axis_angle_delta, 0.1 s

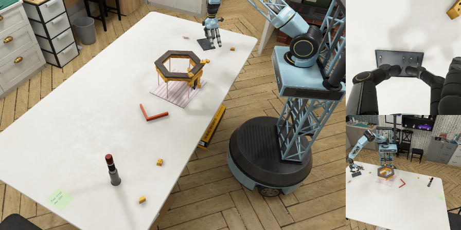R 545 -516 49, -1 3 -100, -44 90 3, 9, tips 0 -17 157, 30 122 159, 0 14 160, -30 125 157. Base. Camera 581 1306 1154, 9 -67 -73, -99 -13 0

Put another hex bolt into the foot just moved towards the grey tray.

position: -0.3 0.0 -0.7; rotation: 0.76 0.51 -0.41 1.2; gripper: 0.9; thumb: 0.0 0.1 -0.1; index: 0.0 0.3 -0.2; middle: 0.0 0.0 0.0; ring: 0.0 0.0 0.0
